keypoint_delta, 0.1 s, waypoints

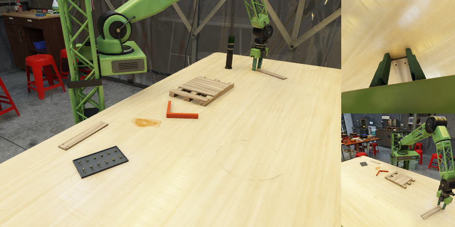R 552 506 1609, -1 100 0, 83 1 56, 38. Base. Camera 506, 0 45 89, 100 0 0

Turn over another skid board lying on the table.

R500500502496499493504499499 B500500500
